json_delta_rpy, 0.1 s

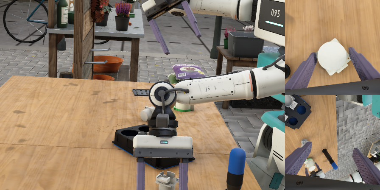R 424 -56 1128, -27 59 -77, -74 39 55, 100. L 618 408 830, 8 41 -91, 98 -19 0, 79. Base. Camera 943 1292 1363, -28 -92 -27, -96 27 6

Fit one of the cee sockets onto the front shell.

{"left": {"rotation": {"roll": -0.2, "pitch": 0.2, "yaw": 0.0}, "grip": 0.30}}
